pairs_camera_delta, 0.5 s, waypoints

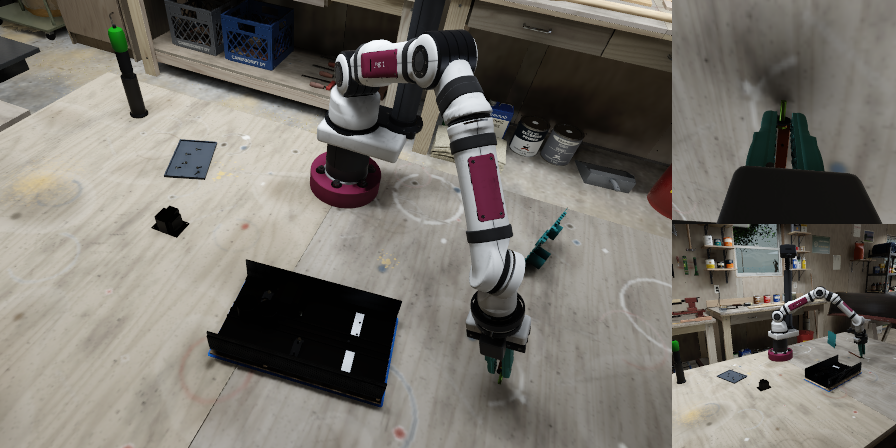R 265 233 680, 27 72 64, -84 -15 52, 11. Camera 1432, 8 -69 -72

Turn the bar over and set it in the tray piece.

position x=+7 y=+21 z=+18 grip=-1
